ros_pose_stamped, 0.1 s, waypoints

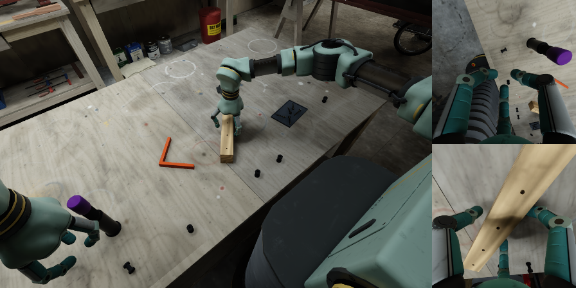R 595 -133 44, 0 0 -100, -66 -75 0, 83, tips 0 -50 146, 43 25 147, -43 25 147. L 388 408 259, 0 0 -100, 96 28 0, 27, tips 0 22 146, 19 -10 146, -19 -10 146. Base. Camera 151 245 661, 51 -35 -78, -61 -79 -5
right_pose: {position: {x: 0.5953, y: -0.1327, z: 0.0435}, orientation: {x: -0.936, y: 0.352, z: 0.001, w: 0.001}}
right_gripper: {position: 0.0834}
right_thumb: {thumb_x: 0.0000, thumb_y: -0.0497, thumb_z: 0.1465}
right_index: {index_x: 0.0428, index_y: 0.0251, index_z: 0.1468}
right_middle: {middle_x: -0.0434, middle_y: 0.0245, middle_z: 0.1468}
left_pose: {position: {x: 0.3880, y: 0.4081, z: 0.2585}, orientation: {x: -0.601, y: -0.799, z: 0.002, w: 0.001}}
left_gripper: {position: 0.0274}
left_thumb: {thumb_x: 0.0000, thumb_y: 0.0223, thumb_z: 0.1464}
left_index: {index_x: 0.0188, index_y: -0.0103, index_z: 0.1461}
left_middle: {middle_x: -0.0187, middle_y: -0.0103, middle_z: 0.1461}
base: {forward: 0.0000, left: 0.0000, turn_left: 0.000}

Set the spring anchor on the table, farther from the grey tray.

right_pose: {position: {x: 0.5955, y: -0.1327, z: 0.0441}, orientation: {x: -0.935, y: 0.356, z: -0.001, w: -0.001}}
right_gripper: {position: 0.0563}
right_thumb: {thumb_x: 0.0000, thumb_y: -0.0340, thumb_z: 0.1466}
right_index: {index_x: 0.0296, index_y: 0.0175, index_z: 0.1469}
right_middle: {middle_x: -0.0300, middle_y: 0.0172, middle_z: 0.1468}
left_pose: {position: {x: 0.3882, y: 0.4086, z: 0.2586}, orientation: {x: -0.602, y: -0.798, z: -0.001, w: 0.002}}
left_gripper: {position: 0.0277}
left_thumb: {thumb_x: 0.0000, thumb_y: 0.0224, thumb_z: 0.1464}
left_index: {index_x: 0.0190, index_y: -0.0105, index_z: 0.1462}
left_middle: {middle_x: -0.0190, middle_y: -0.0105, middle_z: 0.1462}
base: {forward: 0.0000, left: -0.0004, turn_left: 0.000}
